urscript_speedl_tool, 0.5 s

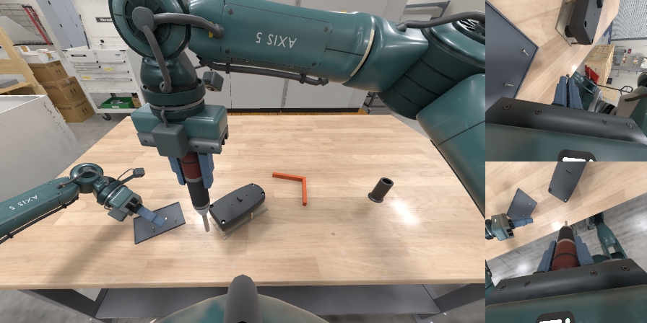R -79 209 215, 0 100 1, 98 0 -18, 34. L -223 429 271, 79 56 -23, 43 -79 -45, 2. Base. Head 0 39. Camera 1276, 0 63 78, 100 0 0

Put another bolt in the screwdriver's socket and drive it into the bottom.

speedl(in_tool([0.000, 0.000, 0.000, 0.00, 0.00, 0.00]), a=5) # right
rq_move(255) # right
speedl(in_tool([0.008, 0.096, 0.064, -0.31, 0.61, 1.27]), a=5) # left
rq_move(243) # left
set_base([0.000, 0.000, 0.000])
set_head([0.00, 0.00])
